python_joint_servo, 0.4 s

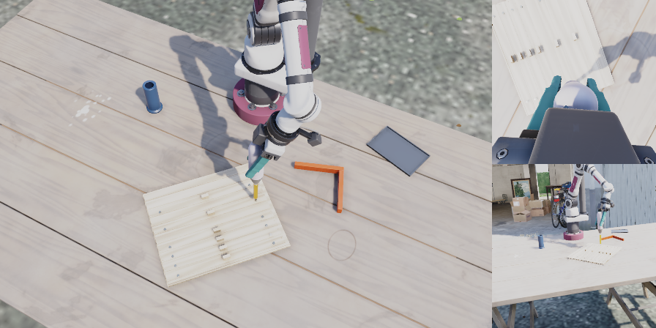R joints -37 19 114 -45 67 103, 315 125 174, 14 -36 -92, -93 -38 0, 36. Camera 862 392 1091, -49 -25 -83, -46 89 0
arm.servo_j([-0.648, 0.325, 1.985, -0.778, 1.171, 1.801])
arm.gripper.move(0.036)

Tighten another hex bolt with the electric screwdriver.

arm.servo_j([-0.649, 0.343, 1.993, -0.775, 1.140, 1.824])
arm.gripper.move(0.026)
